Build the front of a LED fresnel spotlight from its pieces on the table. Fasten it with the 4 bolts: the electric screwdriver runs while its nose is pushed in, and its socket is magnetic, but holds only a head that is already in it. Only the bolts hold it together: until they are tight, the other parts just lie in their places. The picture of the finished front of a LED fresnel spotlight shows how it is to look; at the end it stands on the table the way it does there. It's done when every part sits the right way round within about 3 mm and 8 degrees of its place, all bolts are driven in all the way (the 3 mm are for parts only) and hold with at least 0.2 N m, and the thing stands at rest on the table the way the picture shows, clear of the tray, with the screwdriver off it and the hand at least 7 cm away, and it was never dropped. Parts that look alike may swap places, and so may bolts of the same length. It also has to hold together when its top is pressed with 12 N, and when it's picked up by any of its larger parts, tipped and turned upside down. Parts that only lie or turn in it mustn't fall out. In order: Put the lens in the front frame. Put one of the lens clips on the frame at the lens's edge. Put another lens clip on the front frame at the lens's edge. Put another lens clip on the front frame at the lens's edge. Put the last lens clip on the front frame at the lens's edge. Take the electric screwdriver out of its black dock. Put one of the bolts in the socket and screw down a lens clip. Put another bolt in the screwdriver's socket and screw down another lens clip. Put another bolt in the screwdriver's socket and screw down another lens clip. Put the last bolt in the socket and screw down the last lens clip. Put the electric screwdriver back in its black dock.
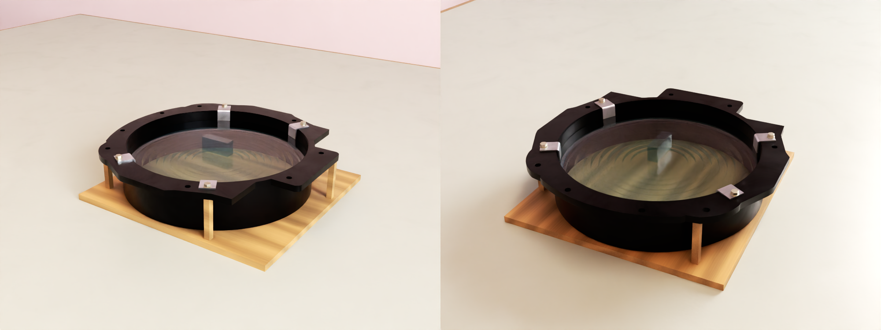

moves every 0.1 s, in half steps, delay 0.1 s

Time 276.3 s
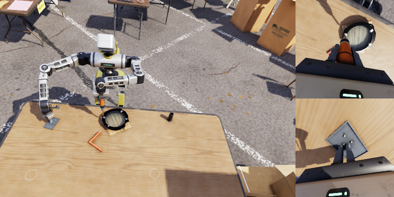C547 R343848483498600497576500435011e332765550 L450789496500600501599499515037e516739523

R500500500500500500497
hold
hold
hold
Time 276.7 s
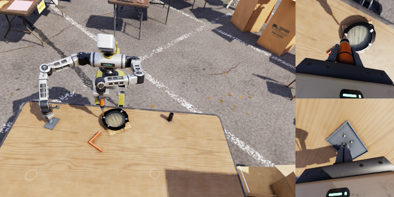C547 R343848483498600497576500435002e332765550 L450789496500600501599499515037e516739523

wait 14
R500498500 L502496500500498500500
R500488500 L506492498500490500500
R504474500 L514484495500480500500e510484506
R520458503504502496500 L531472487500460500500
R544452504510504490500 L545460482500442500500
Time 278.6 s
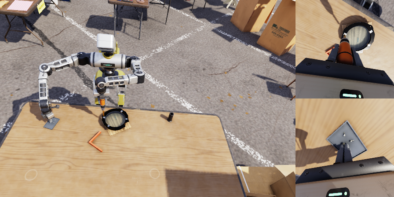C547 R343846483498600497576500435002e331764550 L451788495500600501598499519037e517738523

R576464505519506485500e517486473 L555454480500428500500
R602482508523510479500 L557452478498424500500
R614490511525510477500 L549460480500434500500
R616490511527510475500 L537472486500450500500
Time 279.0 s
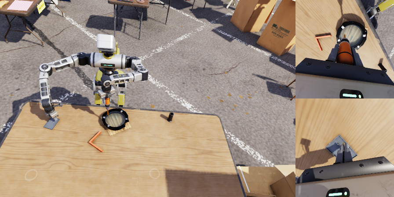C547 R355838484506600506573500432002e334762546 L460780492500600501580499560037e524734527

R616488509525510473500 L520494493500472500500
R616488509525510473500 L506508498
R616486509523510473500
R616486509523510473500 L498500500500500500500
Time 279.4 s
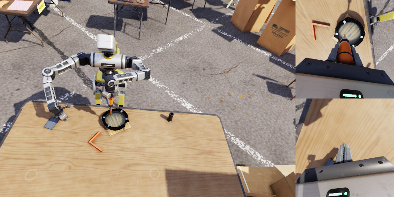C547 R380836486526594523568500426002e342765537 L467777489500600501558500581037e527733528

R616486507523510473500e543518468 L500498500
R616486507523510471500
R616484507521512471500
R616484507519512471500
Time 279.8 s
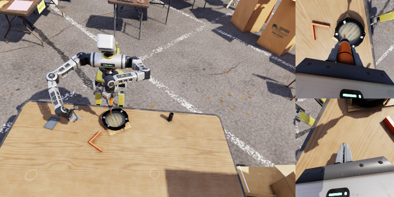C547 R405833487545582536562500422002e351769530 L467778489500600501558499581037e527733528

R616484507519510471500
R616484505519510471500
R616484505519510469500e555532482
R614484505519512469500
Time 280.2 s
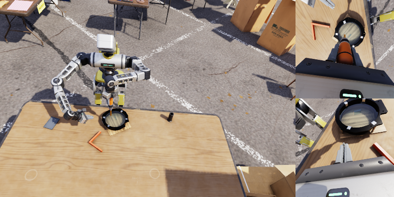C547 R432829489566561544555500417002e361777525 L467778489500600501558499581037e527733528

R610484503517512471500
R602486502515510473500
R586490502513508477500
R566496503509506480500
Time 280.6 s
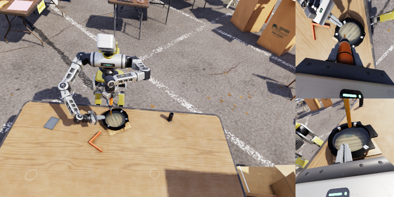C547 R456826489580540545549500413002e374784523 L467778489500600501558499581037e527732528

R538506502504504488500
R514516501
R502512500
hold
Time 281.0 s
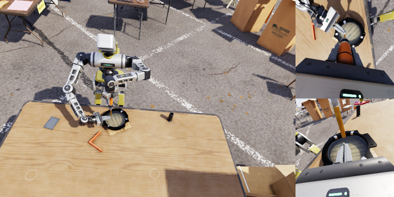C547 R465827490585530544546500411002e381789523 L467778489500600501558500581037e527732528

hold
hold
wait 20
L496504502
L492514504
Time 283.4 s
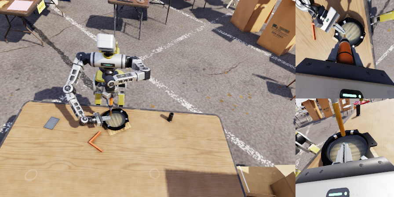C547 R465828490585530544546500411002e381789523 L467778489500600501558500581037e527732528

L490520504
L492518502
L496514502
R500498500 L498510502
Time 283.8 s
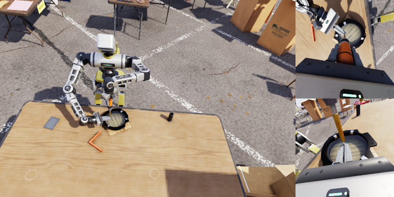C547 R465828490585530544546500411002e381789523 L465782489500600501558500581037e526734527

L500506502
hold
hold
R500498500
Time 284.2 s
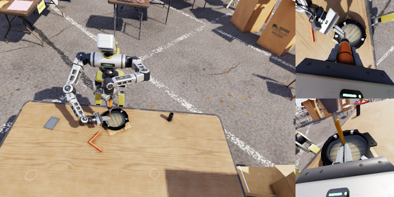C547 R465828490585530544546500411002e381789523 L465783490500600501558500581037e526735527

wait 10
L500498500
L500498500500506500500
L500498500500518500500
L500498500500530500500
L502498500500534500500
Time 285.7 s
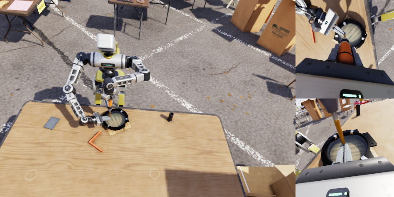C547 R465827490585530544546500411002e381789523 L465783490500600501563500578037e526735526

L502500500500536500500
L500500502500536500500
L500498502500536498500
L500498502500536498500e498496500
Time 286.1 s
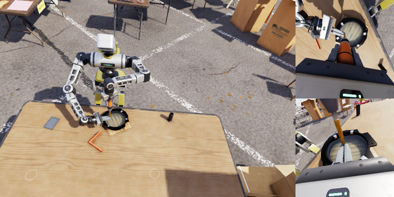C547 R465828490585530544546500411002e381789523 L465783490500600501581500559037e527736526

L500498500500534500500
L502498500500534500500
L500498500500536500500
L500498500500536500500
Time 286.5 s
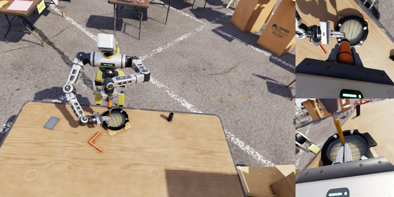C547 R465827490585530544546500411002e381789523 L465783490500600501593500536037e527736526

L500498500500534498500
L500498500500534500500
L500498500500536500500
L500498500500536500500
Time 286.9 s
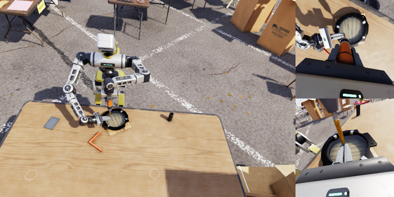C547 R465827490585530544546500411002e381789523 L465783490500600501599500514037e527738526

L500498502500524500500
L500498502500498500500
L500496502500476500500
L500496500500468500500
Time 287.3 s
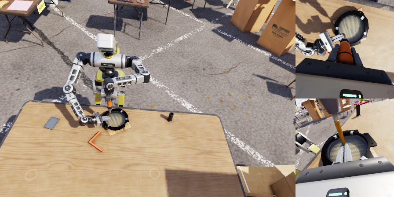C547 R465827490585530544546500411002e381789523 L465784490500600501600500496037e527738525

L500498500500472500500
L500500500500484500500
hold
hold
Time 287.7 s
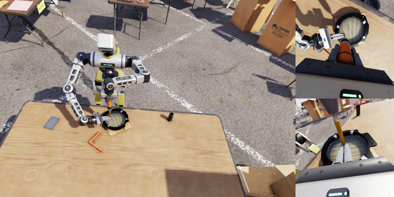C547 R465827490585530544546500411001e381789523 L465784490500600501599500514037e527738526

hold
L500494500500500498500
L500492500
hold
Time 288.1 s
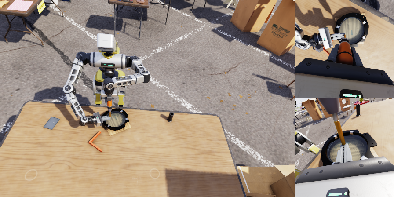C547 R465827490585530544546500411001e381789523 L465784490500600501599500514037e527738526

hold
hold
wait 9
R500502500500500500507
hold
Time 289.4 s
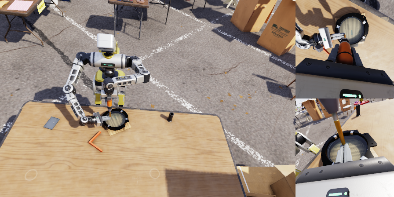C547 R465827490585530544546500411001e381789523 L465783490500600501599500514037e527738526

hold
hold
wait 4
R498498500 L500494502
R494498498 L500484502
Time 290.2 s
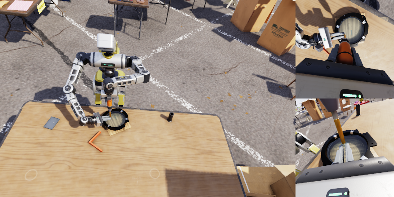C547 R465828490585530544546500411007e381789523 L465783490501600501599499515037e526738526

R486496493500500500504 L500474500
R480494489 L498472500
R476492489 L498474500
R480492491
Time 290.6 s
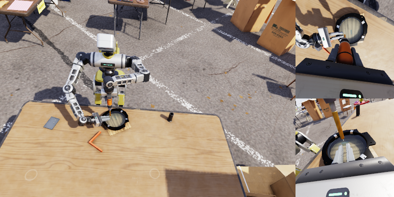C547 R463827489585530544546500411011e380788523 L465780490501600501599499515037e526736526

R488496496 L500492500
R496498498
hold
hold
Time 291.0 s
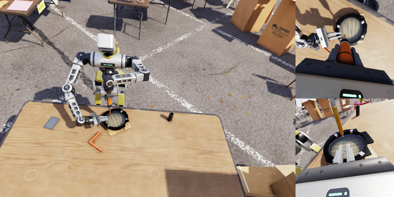C547 R460826487585530544546500411011e379788523 L465778490501600501599499515037e525735526

hold
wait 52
R498500500 L500498498
R488496496 L500504490
R474492489500502500500 L499512476
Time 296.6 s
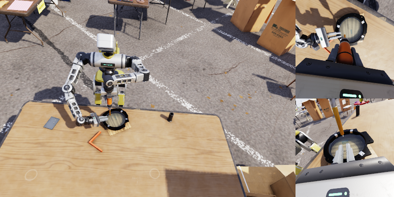C547 R459826487585530544546500411011e379788523 L465778489501600501599499515037e525735526

R451488478498514504500 L496526454
R429490475496526512500 L495536438
R421498479495542520500e378470539 L494534440
R426506489495554524500 L496526450498500502500e470512493
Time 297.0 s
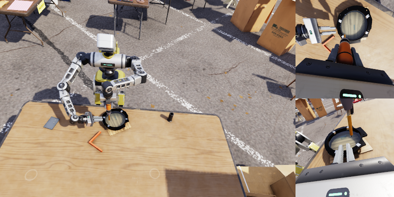C547 R448824482588536532534500406011e369785525 L464784479501600501599499515037e520739524

R426512495495562528500 L498520462
R416512497499570532500 L499514472
R412512496503572534500 L499508480
R428506499503560526500 L500502490
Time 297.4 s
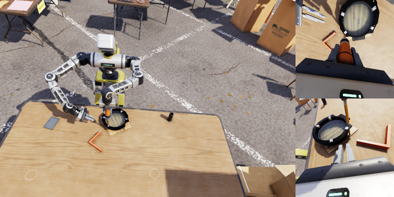C547 R431827481582556489486501401011e344776538 L464789471500600501599500515037e515741522

R446504500505546518500
R454506500507538514500e486436509
R454506498507538514500
R452504500509538514500e500434502
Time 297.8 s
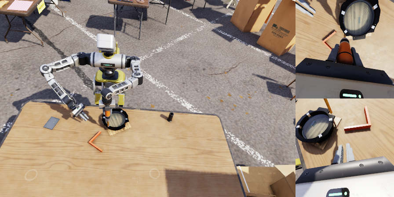C547 R419828481566567466454500411011e335762544 L464789471500600501599500515037e514742522

R452504504511536514500e494462510
R452506504511536512500
R452504502511538512500e483514523
R448508502513542515500
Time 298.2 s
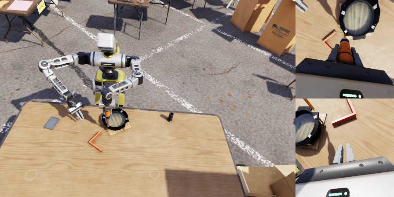C547 R410828481551574457435501424011e334753546 L464789471500600500599500515037e514741522

R428506505519556517500
R404506510527574517500
R391512518533584515500
R389512519538586512500e498488504
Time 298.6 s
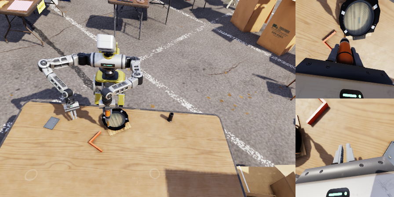C547 R392830483519587454407501463011e331755551 L464789471500600500599500515037e514742522

R393510522540586504500
R397508524540586498500
R401510526538584492500
R407508524537582488500
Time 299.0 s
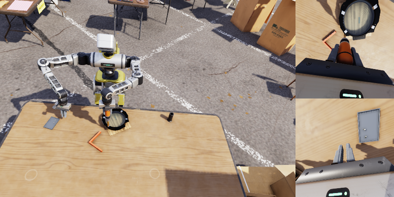C547 R370832488495597477403501525011e330754553 L464789471500600501599500515037e514742522

R421512521531570487500
R439514514523556487500e498502502
R466518507512534493500
R488520504
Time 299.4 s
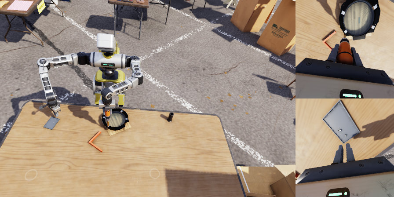C547 R354835491500600499426500567011e329755555 L464789471500600501599500515037e514741522

R498516502
hold
R500500500500500500500
hold
hold
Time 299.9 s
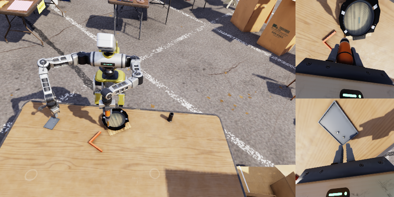C547 R354837492499600500427500569011e329756554 L464789471500600501599500515037e514741522

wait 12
L498500504
L498504510
L497506514
L497508514
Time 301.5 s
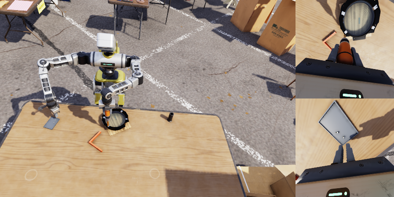C547 R354837492499600500427500569011e329756554 L463790472500600500599500514037e515741522

L498508512
L498510508
L500508504
L500508502
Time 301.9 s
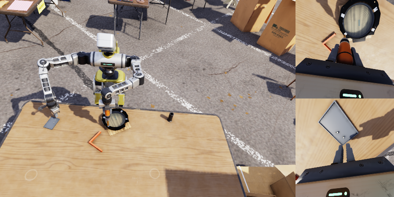C547 R354837492499600500427500569011e329756554 L463792474500600500599500515037e516742522

L500504500
L500502500
hold
hold
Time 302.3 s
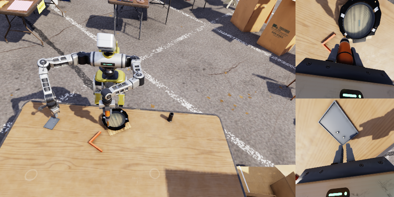C547 R354837492499600500427499569011e329756554 L463794474500600501599500515037e517743522

hold
L500496500
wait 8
L500498500
L500500500
hold
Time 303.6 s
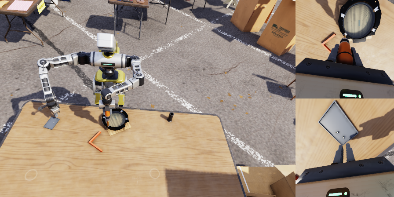C547 R354837492499600500427500569011e329756554 L463794474500600501599500515037e517743522

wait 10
L500498500
hold
L500500500
hold
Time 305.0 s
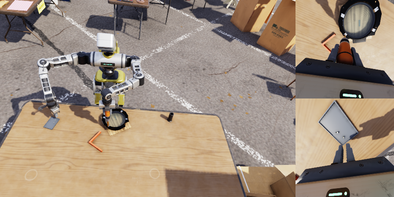C547 R354837492499600500427500569011e329756554 L463794474500600501599500515037e517743522

hold
hold
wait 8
L498496498
L498494498
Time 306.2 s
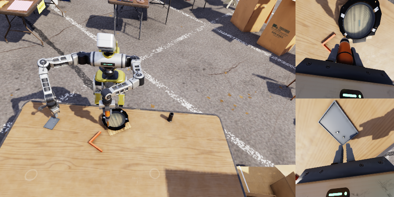C547 R354837492499600500427500569011e329756554 L463794474500600501599500515037e517743522

hold
hold
L500498500
hold
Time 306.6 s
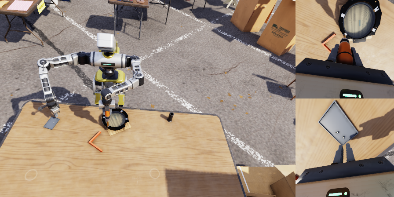C547 R354837492499600500427499569011e329756554 L463794474500600501599500515037e516743522

L500500500
L500500500
hold
hold
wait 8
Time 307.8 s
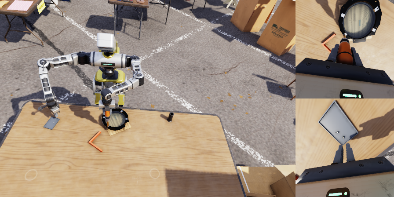C547 R354837492499600500427500569011e329756554 L463794474500600501599500515037e516743522

hold
L500498502
L500496502
hold
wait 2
